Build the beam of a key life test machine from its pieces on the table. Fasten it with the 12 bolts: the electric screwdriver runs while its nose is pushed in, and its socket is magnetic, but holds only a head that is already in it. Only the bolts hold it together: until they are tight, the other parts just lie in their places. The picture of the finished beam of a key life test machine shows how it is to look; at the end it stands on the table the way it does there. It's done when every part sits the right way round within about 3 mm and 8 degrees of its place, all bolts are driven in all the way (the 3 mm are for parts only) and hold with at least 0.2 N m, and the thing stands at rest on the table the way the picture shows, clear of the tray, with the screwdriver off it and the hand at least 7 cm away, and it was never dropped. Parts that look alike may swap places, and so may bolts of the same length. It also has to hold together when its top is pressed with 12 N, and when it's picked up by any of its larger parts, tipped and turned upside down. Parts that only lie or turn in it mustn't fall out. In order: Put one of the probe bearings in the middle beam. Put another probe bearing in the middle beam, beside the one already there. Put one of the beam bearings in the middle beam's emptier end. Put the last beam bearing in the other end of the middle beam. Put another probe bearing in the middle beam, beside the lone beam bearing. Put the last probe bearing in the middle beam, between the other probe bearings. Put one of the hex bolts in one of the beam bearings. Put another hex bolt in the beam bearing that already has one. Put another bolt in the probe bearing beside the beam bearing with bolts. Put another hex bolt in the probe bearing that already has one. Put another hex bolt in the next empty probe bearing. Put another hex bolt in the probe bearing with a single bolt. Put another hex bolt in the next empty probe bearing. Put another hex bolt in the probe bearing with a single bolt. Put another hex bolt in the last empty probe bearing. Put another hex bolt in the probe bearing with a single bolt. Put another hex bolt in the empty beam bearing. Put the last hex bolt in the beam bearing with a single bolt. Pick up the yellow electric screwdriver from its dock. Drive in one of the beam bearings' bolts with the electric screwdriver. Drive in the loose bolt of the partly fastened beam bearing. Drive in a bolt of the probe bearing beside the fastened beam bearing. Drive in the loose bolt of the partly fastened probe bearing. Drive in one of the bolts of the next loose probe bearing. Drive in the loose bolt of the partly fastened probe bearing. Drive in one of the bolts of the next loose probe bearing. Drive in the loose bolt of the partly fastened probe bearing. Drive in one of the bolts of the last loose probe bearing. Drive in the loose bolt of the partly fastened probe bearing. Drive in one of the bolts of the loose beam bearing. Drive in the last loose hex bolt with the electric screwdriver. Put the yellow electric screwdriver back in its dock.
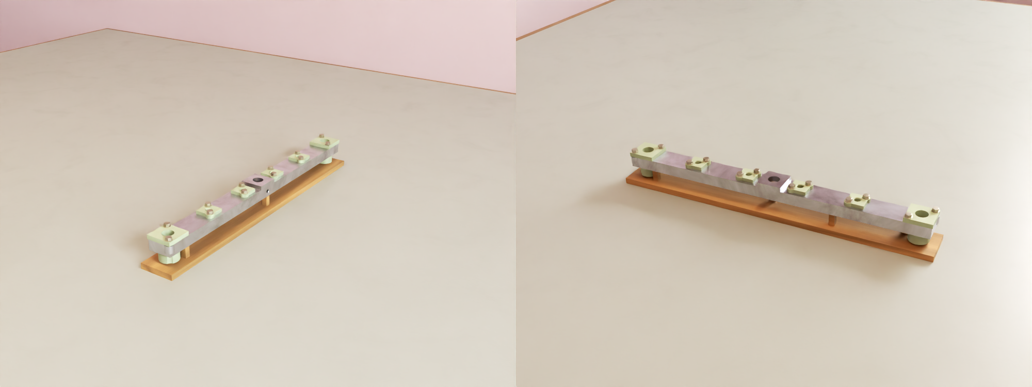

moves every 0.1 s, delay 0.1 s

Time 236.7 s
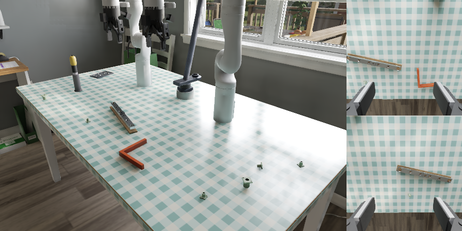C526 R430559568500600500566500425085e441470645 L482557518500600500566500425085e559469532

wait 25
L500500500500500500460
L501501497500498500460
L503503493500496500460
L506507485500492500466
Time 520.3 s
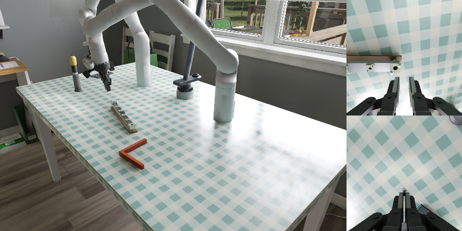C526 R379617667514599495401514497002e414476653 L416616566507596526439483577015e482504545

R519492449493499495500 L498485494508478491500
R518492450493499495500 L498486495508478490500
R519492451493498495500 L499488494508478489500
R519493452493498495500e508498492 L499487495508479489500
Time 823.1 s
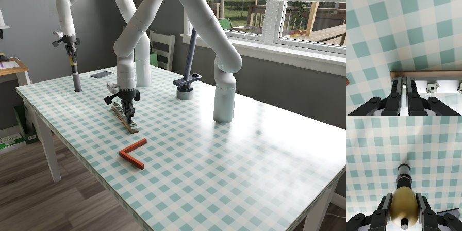C526 R351599634500600500438500578036e414476653 L451633505498600498454501589005e501490509

hold
hold
hold
hold
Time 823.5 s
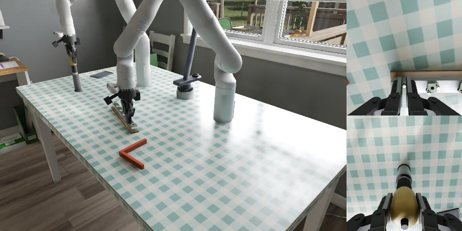C526 R351599634500600500438500578036e414476653 L451633505498600498454501589005e501490509

hold
hold
hold
hold
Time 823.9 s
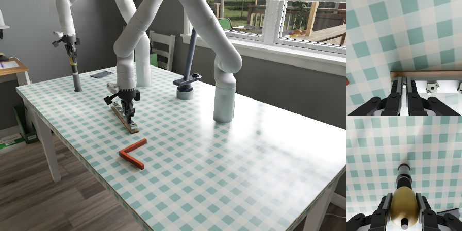C526 R351599634500600500438500578036e414476653 L451633505498600498454501589005e501490509

hold
hold
hold
hold
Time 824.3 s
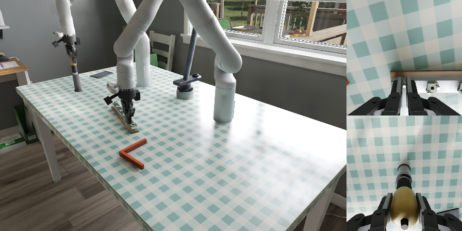C526 R351599634500600500438500578036e414476653 L451633505498600498454501589005e501490509

hold
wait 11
L500501500500500500514
L500501500500500500509
hold
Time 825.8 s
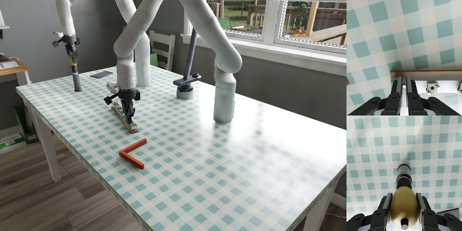C526 R351599634500600500438500578036e414476653 L451633505498600498454501589005e501490509

hold
hold
R500499500 L500497500
R500497500 L500493500500500500485
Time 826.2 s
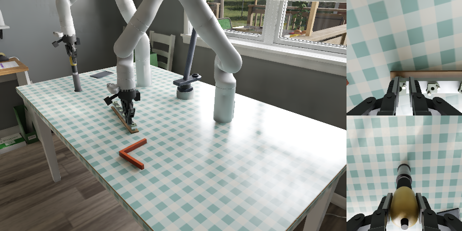C526 R351599634500600500438500578036e414476653 L451633505499600498454501589015e501490509

R500491500 L499489500500503501500
R500483500 L499487501500508501500
R499473499 L500487502500514501500
R500499500 L500500500500500500500
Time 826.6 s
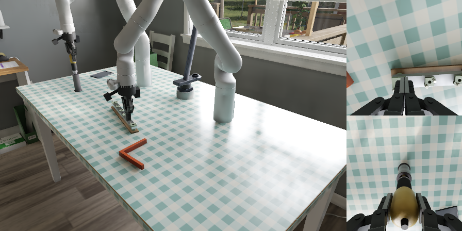C526 R351593634500600500438500578036e417475654 L451628506497600498464500593000e505488508

hold
hold
hold
hold
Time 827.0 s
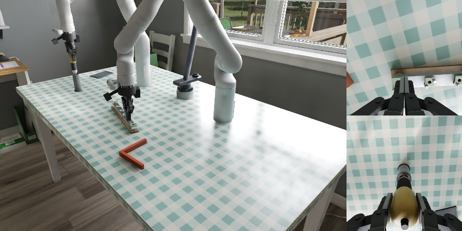C526 R351596634500600500438500578036e416475653 L451629506498600498459500591000e503488509

hold
hold
R500489500 L500496501500506501500
R500472500 L500491502500515502500
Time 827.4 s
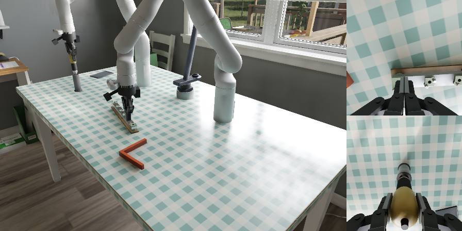C526 R351595634501600500438500578036e416475654 L451629506497600498462500592000e504488508

R499459500 L499488503500521503500
R499457500500500499500 L499492504500524503500
R500458499 L498495506500525503500
R499459498500498500500 L498496507500525503500
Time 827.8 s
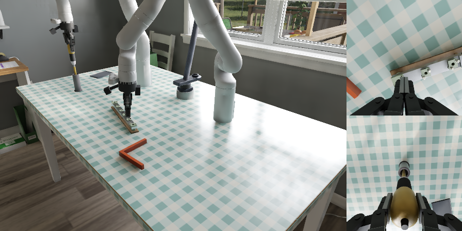C526 R351577634501600500438501578036e423473655 L450625507493600500495500600000e509486505

R497461493500494500500 L498497508499524504500
R495463487500490500500 L498498507499524504500
R496466478500484499500 L499498508499525504500
R497471469500478500500 L499498507498525504500
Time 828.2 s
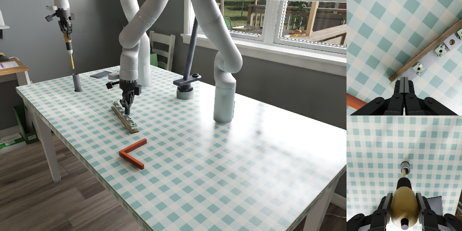C526 R350561629500600500427501568036e424472654 L450624510487599502531502595000e512486501

R501477463500475500500 L498499508498524504500
R508481461500475500500 L498499507498524504500
R515486461500475500500 L498500508498524504500
R520491460500474500500 L498499508497524504500
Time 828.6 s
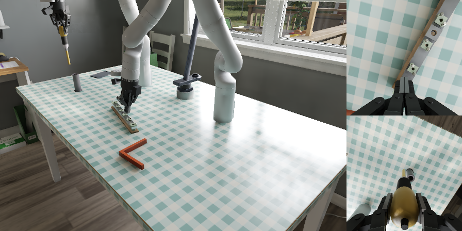C526 R353553613500600500407500537036e421473651 L449623514482598504562508578000e514486498

R524495461500474500500 L498500508497524504500
R526497462500475500500 L498500507497524505500
R529499463499475500500 L498500508496524505500
R530500464499474500500 L497500508496524505500
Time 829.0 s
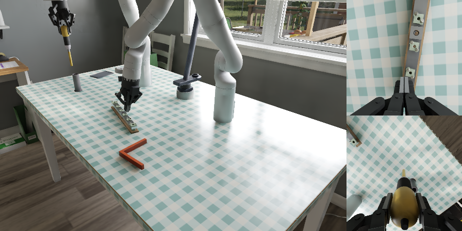C526 R364552597500600500400500500036e423473648 L448623517478597506585517551000e515487495

R532501466500474500500 L498501508496524505500
R533504468500475499500 L498501507496524505500
R534507469500475499500 L498502508495524505500
R535508470500474500500 L498503507495523505500
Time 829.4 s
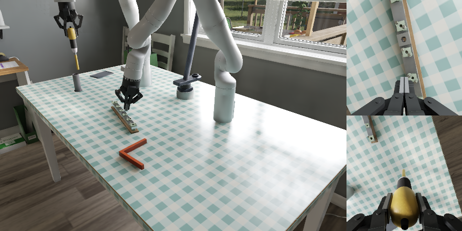C526 R377554583500600501407501463036e424473645 L447624520473596508595525516000e515488492

R537510472500474500500 L498504507495523506500
R537512475499475500500 L499504505494523506500
R537515478499475499500 L500506505495521505500
R538517480500474500500 L499507504495517504500
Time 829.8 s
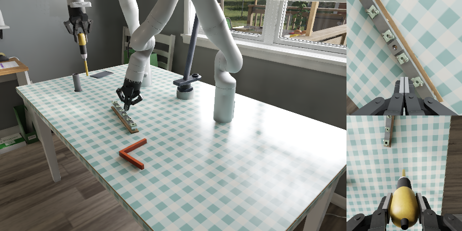C526 R393559572500600500428500431036e426473643 L446626523468594510593533482000e515489490

R537520486500474500500 L500507502497512503500
R536523493500475500500 L499504502498507502500
R532527499499478500500 L500503499499503501500
R527531502499480500500
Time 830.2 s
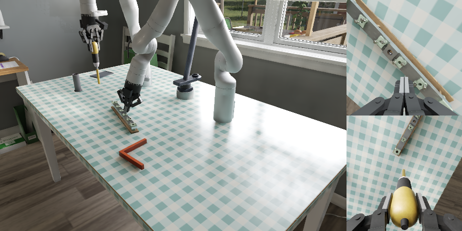C526 R408570568499600501457500410036e427473642 L445628523467594511589535469000e513490490

R518533504500486499500
R511532504500492499500
R505526503500496500500e491503496
R502517502
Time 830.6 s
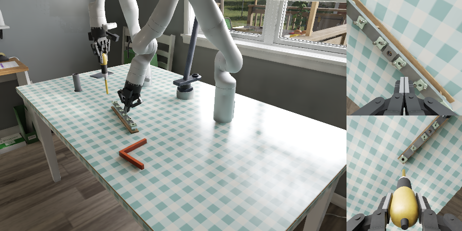C526 R414583569500600501472500404036e426473641 L446628523467594511589535469000e513490490

R499508501
hold
R499500500
hold
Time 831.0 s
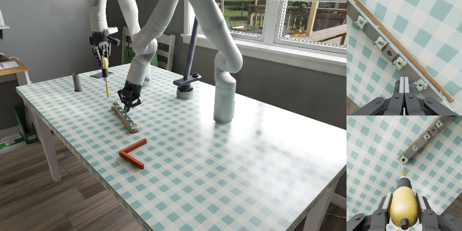C526 R414586570500600500472500404036e424474640 L445628523467594511589535469000e513490490

hold
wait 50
L500502500
L500504500
R501499500 L499508501
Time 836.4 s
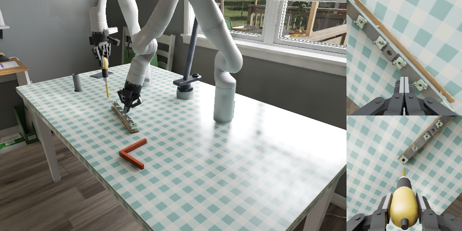C526 R414586570500600500471500404036e424474640 L445629523467594511589535469000e512491490

L499511501
R503501500 L499512500
R505502499 L500511500
R508504498 L500509500
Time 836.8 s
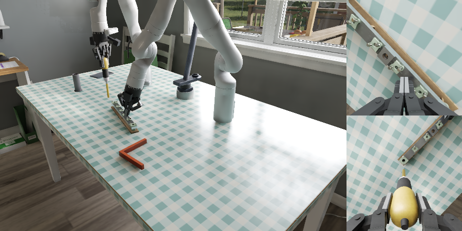C526 R415587569500600500471500404036e425474640 L445634523467594511589535469000e508492493

R510506498499500500500 L501507501
R509507499 L500506500
R505506499 L500508500
R502505500500500499500 L500509500
